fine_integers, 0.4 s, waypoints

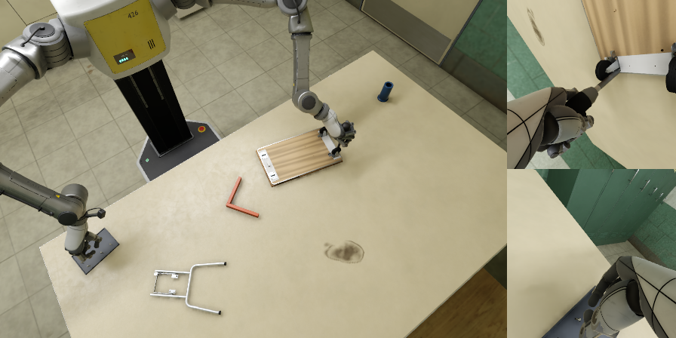R 551 -483 815, 5 7 -100, 54 -84 -3, 0, tips 18 40 122, 19 63 124, 7 46 80, -11 43 71. L 729 547 897, 25 92 -31, -81 37 45, 0, tips 25 -82 120, 25 -82 98, 6 -51 86, -12 -39 76. Base. Camera 1122 -135 1894, -41 23 -88, 57 82 -5
55139,-48320,81517,-29589,-8670,-1054,0,1788,3975,12220,1869,6272,12415,696,4640,7963,-1094,4338,7127,72870,54675,89703,-8188,19088,11853,0,2497,-8217,12041,2538,-8200,9835,563,-5106,8561,-1201,-3881,7633,0,0,0

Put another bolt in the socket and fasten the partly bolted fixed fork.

55179,-48274,81539,-29593,-8670,-1044,0,1785,3967,12217,1861,6176,12370,687,4663,7972,-1097,4343,7098,72664,54680,89311,-8140,19038,11945,0,2856,-9636,10957,2494,-7729,9733,565,-5095,8183,-1294,-4117,7103,-11,-61,-4
